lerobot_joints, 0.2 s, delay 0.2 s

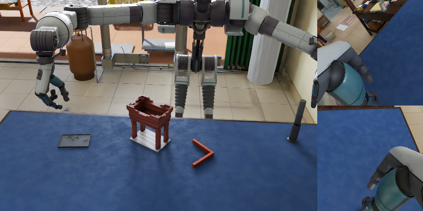R joints 127 65 -93 72 90 -83 48, 784 -577 1084, -24 40 -88, 72 -53 -44, 8, tips 22 38 153, 23 79 155, 9 55 93. L joints 87 59 -33 95 77 -84 0, 771 418 1133, 0 0 -100, -91 42 0, 11, tips 21 -36 153, 24 -81 155, 9 -54 95. Torso joints 438. Base. Camera 1868 -100 1803, -83 -6 -55, -8 100 0
{"right_j1.pos": 126.7, "right_j2.pos": 65.3, "right_j3.pos": -93.0, "right_j4.pos": 71.6, "right_j5.pos": 90.3, "right_j6.pos": -83.1, "right_j7.pos": 48.1, "right_grip.pos": 7, "right_thumb_x.pos": 21.6, "right_thumb_y.pos": 38.1, "right_thumb_z.pos": 153.0, "right_index_x.pos": 23.3, "right_index_y.pos": 78.5, "right_index_z.pos": 155.0, "right_middle_x.pos": 8.9, "right_middle_y.pos": 54.6, "right_middle_z.pos": 92.6, "left_j1.pos": 87.5, "left_j2.pos": 59.5, "left_j3.pos": -33.3, "left_j4.pos": 95.2, "left_j5.pos": 76.8, "left_j6.pos": -83.7, "left_j7.pos": -0.4, "left_grip.pos": 10, "left_thumb_x.pos": 21.3, "left_thumb_y.pos": -35.9, "left_thumb_z.pos": 153.5, "left_index_x.pos": 23.6, "left_index_y.pos": -81.2, "left_index_z.pos": 155.5, "left_middle_x.pos": 8.6, "left_middle_y.pos": -54.1, "left_middle_z.pos": 94.5, "t1.pos": 438.3, "forward.pos": 0.0, "left.pos": 0.0, "turn_left.pos": 0.0}

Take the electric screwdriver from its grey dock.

{"right_j1.pos": 126.7, "right_j2.pos": 65.3, "right_j3.pos": -93.0, "right_j4.pos": 71.6, "right_j5.pos": 90.3, "right_j6.pos": -83.1, "right_j7.pos": 48.1, "right_grip.pos": 7, "right_thumb_x.pos": 21.7, "right_thumb_y.pos": 37.7, "right_thumb_z.pos": 153.0, "right_index_x.pos": 23.7, "right_index_y.pos": 78.4, "right_index_z.pos": 154.3, "right_middle_x.pos": 8.9, "right_middle_y.pos": 54.4, "right_middle_z.pos": 92.1, "left_j1.pos": 87.3, "left_j2.pos": 59.5, "left_j3.pos": -33.2, "left_j4.pos": 95.1, "left_j5.pos": 77.0, "left_j6.pos": -83.6, "left_j7.pos": -0.5, "left_grip.pos": 98, "left_thumb_x.pos": 21.7, "left_thumb_y.pos": 13.6, "left_thumb_z.pos": 152.1, "left_index_x.pos": 29.6, "left_index_y.pos": -129.6, "left_index_z.pos": 153.4, "left_middle_x.pos": 5.7, "left_middle_y.pos": -122.1, "left_middle_z.pos": 154.8, "t1.pos": 438.3, "forward.pos": 0.0, "left.pos": -0.1, "turn_left.pos": 0.0}
